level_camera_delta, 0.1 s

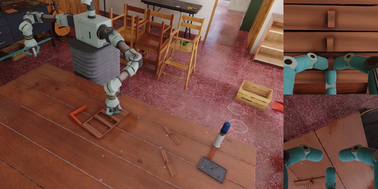R -867 857 1477, 0 100 0, 99 0 16, 30, tips 0 -23 133, 20 11 133, -20 11 132. L -129 984 959, 3 100 1, 100 -3 -8, 7, tips 0 12 133, 11 -6 133, -9 -5 133. Base. Camera 997, 5 64 77, 100 -8 0

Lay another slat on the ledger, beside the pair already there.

R500500500500500500499t500500500i500500500m499500500 L500500500500500500503t500502500i502499500m499499500 B500500500
